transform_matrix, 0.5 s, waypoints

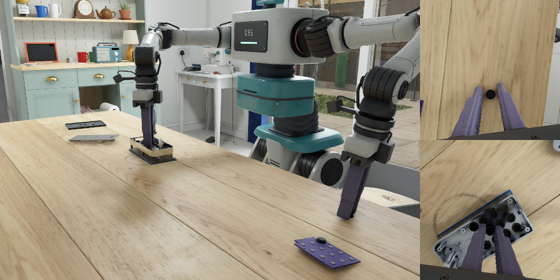R 500 -4 799, 0 0 -100, -57 -82 0, 17. L 274 594 774, 7 -16 -99, -91 -42 0, 26. Base. Camera 849 1120 1112, -43 -86 -26, -90 45 0
right matrix: 0.820 -0.572 -0.003 0.500 -0.572 -0.820 0.001 -0.004 -0.003 0.000 -1.000 0.799; gripper: 0.017
left matrix: 0.418 -0.906 0.069 0.274 -0.893 -0.423 -0.156 0.594 0.170 0.004 -0.985 0.774; gripper: 0.026
base: 0.000 0.000 0.000

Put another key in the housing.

right matrix: 0.820 -0.572 -0.001 0.501 -0.572 -0.820 0.001 -0.004 -0.002 0.000 -1.000 0.797; gripper: 0.011
left matrix: 0.417 -0.906 0.070 0.275 -0.893 -0.423 -0.156 0.594 0.171 0.002 -0.985 0.773; gripper: 0.018
